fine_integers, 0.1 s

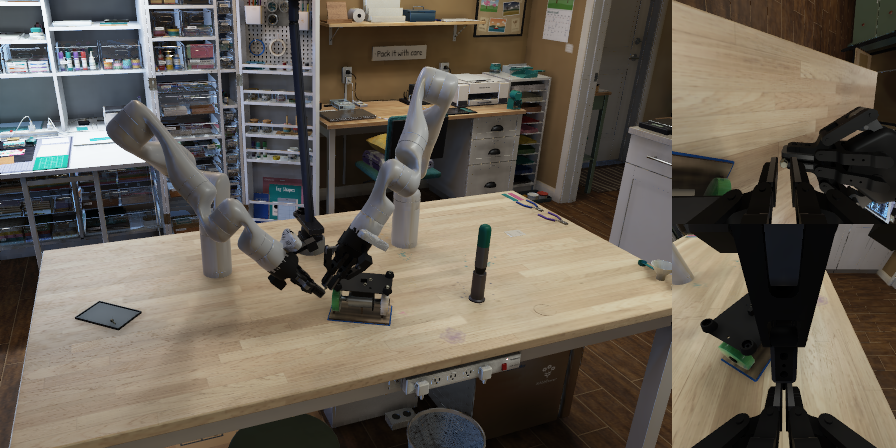R 504 -151 140, 0 70 -71, 100 0 0, 3. L 504 -108 161, 1 -57 -82, 0 -82 57, 13. Camera 1773 -579 891, -86 33 -39, 35 94 1
50427,-15068,13992,-17600,-17690,-7258,304,50405,-10760,16094,25304,56,71,1322

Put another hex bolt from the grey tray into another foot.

50432,-15085,14006,-17601,-17686,-7264,224,50430,-11042,15793,25295,64,108,1321
